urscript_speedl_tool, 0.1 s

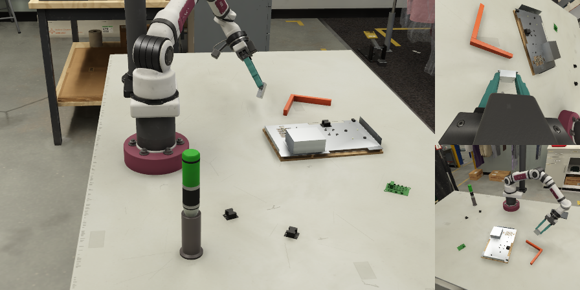R 145 660 1670, 46 73 -51, -22 -47 -86, 33. Camera 1496, 1 47 89, 100 -2 0

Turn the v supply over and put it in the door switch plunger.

speedl(in_tool([0.025, 0.048, 0.042, -0.09, -0.13, -0.70]), a=5)
rq_move(174)
